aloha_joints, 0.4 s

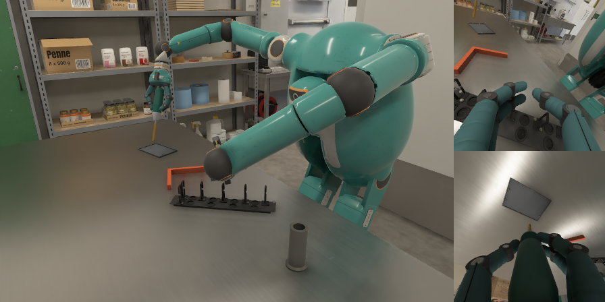R joints 35 106 -36 88 -58 60 36, 448 -535 951, 29 23 -93, -72 70 -5, 25, tips 0 -22 145, 12 19 146, -12 22 146. L joints 93 37 -105 65 -9 69 168, 438 -8 864, -53 -71 -47, -85 48 23, 8, tips 0 13 146, 12 -12 147, -12 -13 147. Torso joints 461. Base. Camera 889 732 1259, -48 -80 -36, -85 52 -2
[1.632, 0.654, -1.837, 1.138, -0.149, 1.203, 2.927, 0.06, 0.000, 0.013, 0.146, 0.012, -0.012, 0.147, -0.012, -0.013, 0.147, 0.614, 1.848, -0.629, 1.534, -1.009, 1.046, 0.626, 0.20, 0.000, -0.022, 0.145, 0.012, 0.019, 0.146, -0.012, 0.022, 0.146, 0.461, 0.000, 0.000, 0.000]

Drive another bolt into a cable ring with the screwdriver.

[1.631, 0.654, -1.838, 1.138, -0.149, 1.203, 2.926, 0.07, 0.000, 0.013, 0.146, 0.012, -0.012, 0.147, -0.012, -0.012, 0.147, 0.509, 1.926, -0.692, 1.528, -0.709, 0.889, 0.895, 0.08, 0.000, 0.004, 0.134, 0.012, 0.001, 0.139, -0.012, -0.002, 0.136, 0.461, 0.000, 0.000, 0.000]
